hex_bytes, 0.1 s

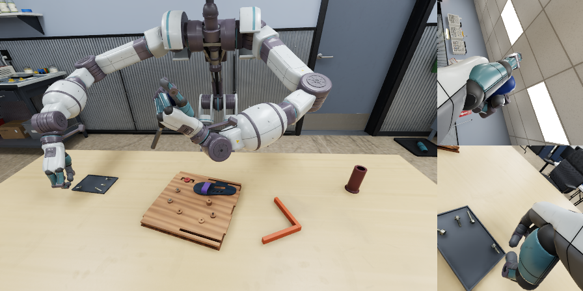R -616 518 587, -1 100 0, 26 0 -97, 1, tips 24 42 133, 27 74 135, 9 54 93. L -166 125 540, -47 -73 50, 51 24 83, 0, tips 86 -117 98, 31 -42 89, 7 -41 73. Base. Camera 550, -2 52 85, 100 3 0

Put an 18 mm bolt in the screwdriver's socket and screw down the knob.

8047FA805800800800FDC8008008008008008008008008008018058047F27FB80BFFF800800800800800800800800800800800800
